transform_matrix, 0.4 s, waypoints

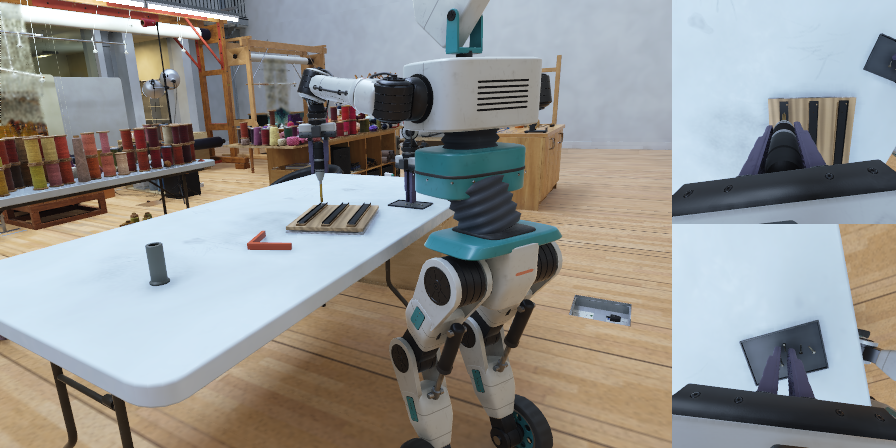R 517 -162 23, 0 -1 -100, -100 -6 0, 13. L 622 169 163, 0 0 -100, -57 -82 0, 37. Base. Camera -877 878 409, 86 -44 -26, -47 -88 -5
right matrix: 0.058 -0.998 0.001 0.517 -0.998 -0.058 -0.008 -0.162 0.008 -0.001 -1.000 0.023; gripper: 0.013
left matrix: 0.822 -0.570 0.000 0.622 -0.570 -0.822 0.001 0.169 0.000 -0.001 -1.000 0.163; gripper: 0.037
base: 0.000 0.000 0.000

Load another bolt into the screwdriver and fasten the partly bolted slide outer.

right matrix: 0.063 -0.998 0.000 0.518 -0.998 -0.063 0.000 -0.161 0.000 0.000 -1.000 0.014
left matrix: 0.821 -0.571 0.001 0.622 -0.571 -0.821 0.000 0.170 0.001 0.000 -1.000 0.160; gripper: 0.010
